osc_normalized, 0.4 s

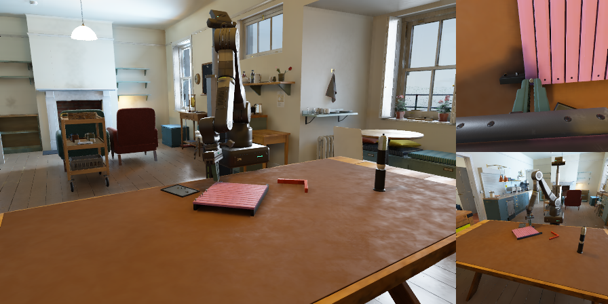R 314 -285 55, 10 8 -99, 67 -74 1, 6. Base. Camera 1463 -921 415, -84 51 -19, 52 85 -1

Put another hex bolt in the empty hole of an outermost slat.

[0.003, 0.002, -0.014, 0.005, -0.017, 0.001, 1.00, 0.000, 0.000, 0.000]
